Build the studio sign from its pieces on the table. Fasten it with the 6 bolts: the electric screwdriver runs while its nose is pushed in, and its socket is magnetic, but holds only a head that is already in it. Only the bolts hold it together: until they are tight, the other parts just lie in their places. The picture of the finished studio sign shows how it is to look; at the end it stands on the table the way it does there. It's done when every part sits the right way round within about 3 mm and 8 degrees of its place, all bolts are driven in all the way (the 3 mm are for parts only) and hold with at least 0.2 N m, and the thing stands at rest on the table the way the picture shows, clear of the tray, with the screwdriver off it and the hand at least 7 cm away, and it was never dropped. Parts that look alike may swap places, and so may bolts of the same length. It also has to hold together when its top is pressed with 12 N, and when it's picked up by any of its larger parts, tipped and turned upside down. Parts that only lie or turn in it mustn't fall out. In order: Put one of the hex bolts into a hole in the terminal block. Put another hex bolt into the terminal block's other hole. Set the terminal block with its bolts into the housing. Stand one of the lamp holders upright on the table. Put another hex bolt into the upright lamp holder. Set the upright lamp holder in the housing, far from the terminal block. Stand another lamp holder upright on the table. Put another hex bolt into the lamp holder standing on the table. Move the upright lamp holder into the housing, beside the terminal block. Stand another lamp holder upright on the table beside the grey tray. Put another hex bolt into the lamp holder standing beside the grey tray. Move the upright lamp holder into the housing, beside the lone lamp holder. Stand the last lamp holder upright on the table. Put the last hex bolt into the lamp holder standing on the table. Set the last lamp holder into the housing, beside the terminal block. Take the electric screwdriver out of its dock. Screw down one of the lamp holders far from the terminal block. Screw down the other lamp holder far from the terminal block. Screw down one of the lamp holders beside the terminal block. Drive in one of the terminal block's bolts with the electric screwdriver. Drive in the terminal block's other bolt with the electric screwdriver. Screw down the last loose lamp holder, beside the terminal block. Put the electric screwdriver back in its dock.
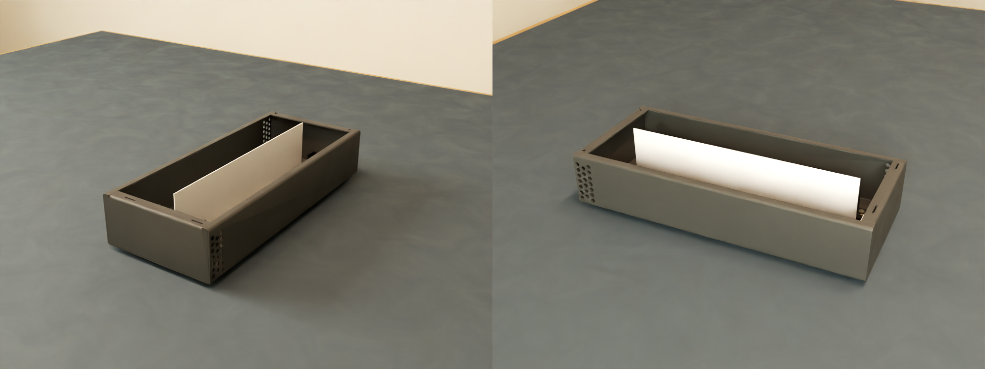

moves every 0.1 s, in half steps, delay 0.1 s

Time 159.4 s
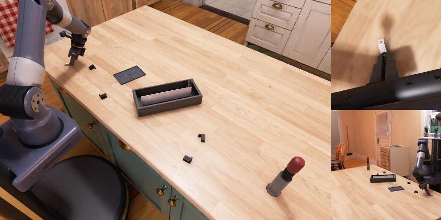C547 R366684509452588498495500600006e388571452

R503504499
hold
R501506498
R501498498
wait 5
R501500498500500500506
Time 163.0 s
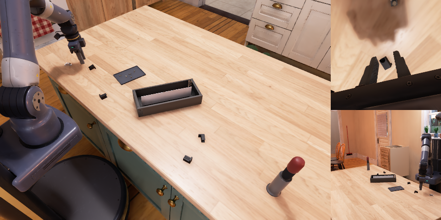C547 R390674501517599499484504599033e380558439

R587484477515474437500
R586486478514470443500
R581490479514468452500
R579494478515466461500
R573498477513466471500
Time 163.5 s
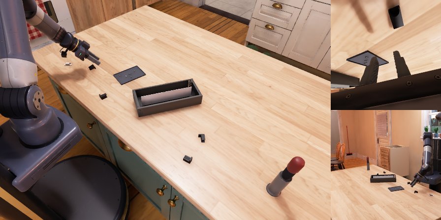C547 R413670495563574522462505592033e378555436

R569504476511468481500
R566512474510472491500
R563518471510474498500
R553522473505478504500
R543522477501482507500
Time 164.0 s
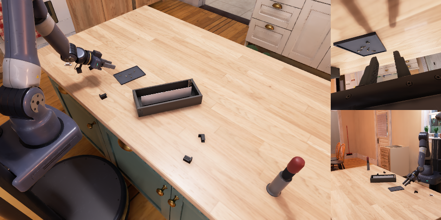C547 R431672489564561547438503579033e390556435

R530518482501488507500
R519514486500492504500
R509508493
hold
hold
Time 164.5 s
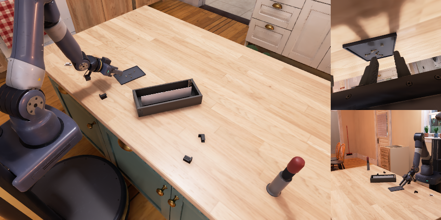C547 R439677485555564554430500572033e400557434

hold
R500498500
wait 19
R501500498500500500479
R501504498500502500500
R501506498500506500500
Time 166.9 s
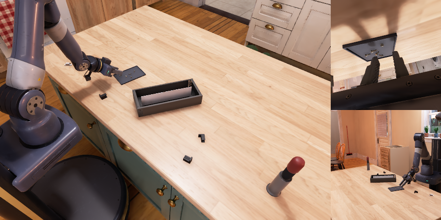C547 R439677485556564554431500572025e400557435

R500508500
R500510500
R501510498
R501510498
R502510501
